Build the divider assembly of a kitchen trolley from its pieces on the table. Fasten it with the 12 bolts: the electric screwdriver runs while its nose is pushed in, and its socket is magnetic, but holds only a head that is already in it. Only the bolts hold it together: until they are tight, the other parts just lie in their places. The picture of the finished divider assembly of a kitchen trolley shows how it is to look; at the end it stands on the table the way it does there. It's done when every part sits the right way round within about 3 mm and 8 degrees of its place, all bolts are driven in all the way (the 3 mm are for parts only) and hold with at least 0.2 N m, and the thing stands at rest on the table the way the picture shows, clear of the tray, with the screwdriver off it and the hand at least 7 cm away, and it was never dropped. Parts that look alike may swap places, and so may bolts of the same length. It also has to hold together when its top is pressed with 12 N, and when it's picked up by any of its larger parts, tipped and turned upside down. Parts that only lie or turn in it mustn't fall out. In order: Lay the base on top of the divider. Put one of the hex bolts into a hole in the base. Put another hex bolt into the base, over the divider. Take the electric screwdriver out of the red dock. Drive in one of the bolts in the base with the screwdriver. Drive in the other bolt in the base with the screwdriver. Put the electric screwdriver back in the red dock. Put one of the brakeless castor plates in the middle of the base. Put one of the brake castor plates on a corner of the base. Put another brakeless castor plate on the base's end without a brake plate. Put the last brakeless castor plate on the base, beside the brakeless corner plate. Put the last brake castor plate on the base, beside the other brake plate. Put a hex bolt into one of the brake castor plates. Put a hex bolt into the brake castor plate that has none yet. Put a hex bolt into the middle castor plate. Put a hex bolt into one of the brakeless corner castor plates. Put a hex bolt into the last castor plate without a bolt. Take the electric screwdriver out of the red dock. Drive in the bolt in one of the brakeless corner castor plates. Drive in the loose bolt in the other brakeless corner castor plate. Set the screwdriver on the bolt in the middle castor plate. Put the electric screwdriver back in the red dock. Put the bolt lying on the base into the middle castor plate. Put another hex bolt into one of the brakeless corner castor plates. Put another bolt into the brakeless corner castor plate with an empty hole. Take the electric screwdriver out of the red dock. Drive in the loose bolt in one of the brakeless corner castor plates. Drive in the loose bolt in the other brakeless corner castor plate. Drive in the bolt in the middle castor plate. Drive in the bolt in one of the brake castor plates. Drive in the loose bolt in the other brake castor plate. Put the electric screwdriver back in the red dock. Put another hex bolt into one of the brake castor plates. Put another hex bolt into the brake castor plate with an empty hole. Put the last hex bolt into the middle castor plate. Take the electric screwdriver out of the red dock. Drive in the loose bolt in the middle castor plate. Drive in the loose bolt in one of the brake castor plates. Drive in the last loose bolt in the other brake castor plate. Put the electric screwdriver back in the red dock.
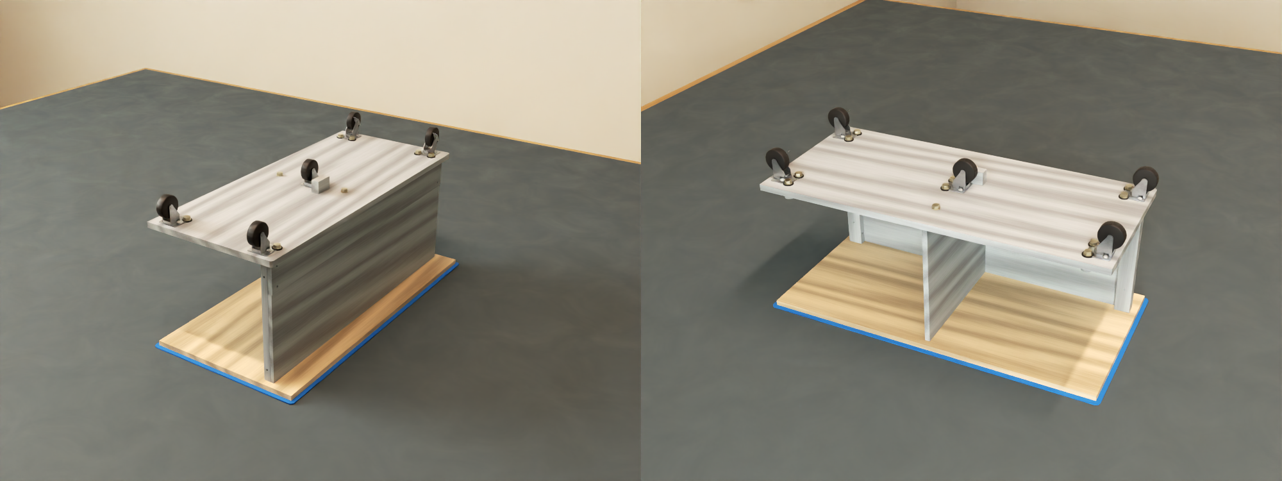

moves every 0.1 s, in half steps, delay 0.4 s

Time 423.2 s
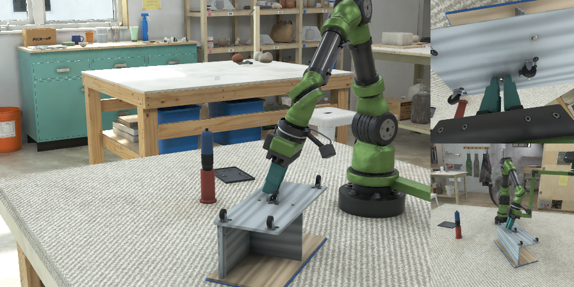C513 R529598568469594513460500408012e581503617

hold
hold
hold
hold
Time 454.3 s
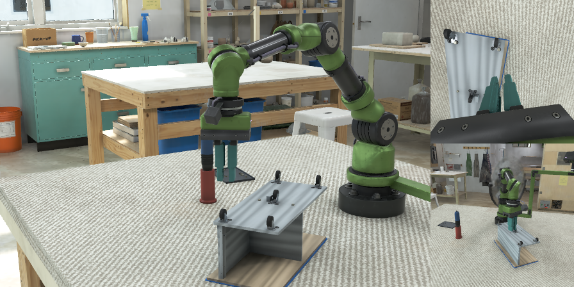C513 R506582546499600497401499511012e559519602

R502494609512502500500
R502504609512502500500
R505510610512502500500
R505514610512502500500
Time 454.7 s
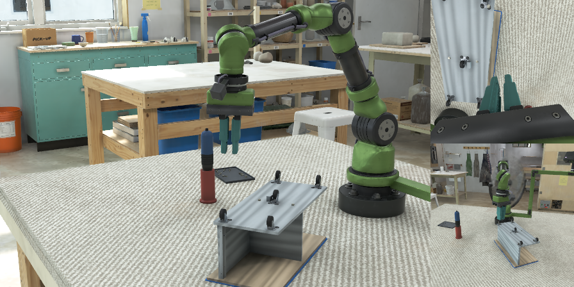C513 R508575568497600502401496513012e569509614

R504516608513504499500
R507518609512504498500
R509520608512502498500
R510520607513502499500
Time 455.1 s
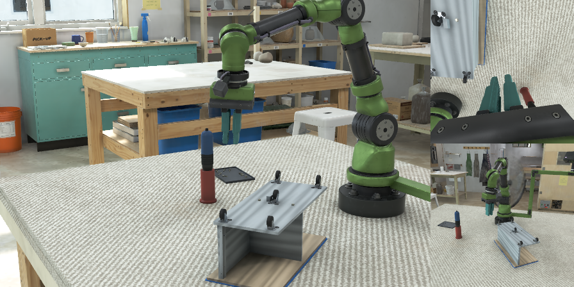C513 R509576592496599510401495514012e577504622

R513518608513504499500
R518518607512504498500
R519518606512504498500
R521518605512504498500
